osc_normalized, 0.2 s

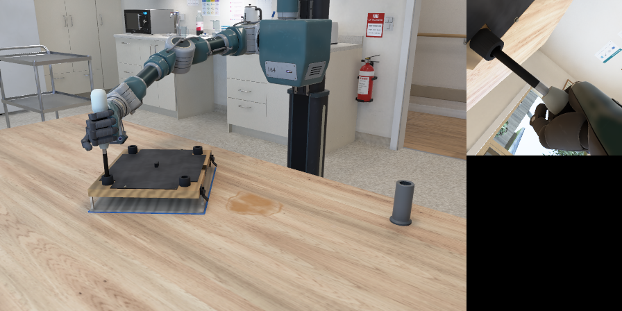R 882 41 185, 100 1 -10, -2 99 -14, 0, tips 35 64 102, 20 38 67, 6 37 67, -9 33 63, -22 32 59. Base. Camera 1328 961 472, -68 -66 -32, -69 72 -1

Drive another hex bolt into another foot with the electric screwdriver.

[0.004, 0.001, -0.004, 0.000, 0.000, 0.000, 1.00, 0.000, 0.000, 0.000, 0.000, 0.000, 0.000, 0.000, 0.000, 0.000, 0.000, 0.000, 0.000, 0.000, 0.000, 0.000, 0.000, 0.000, 0.000]
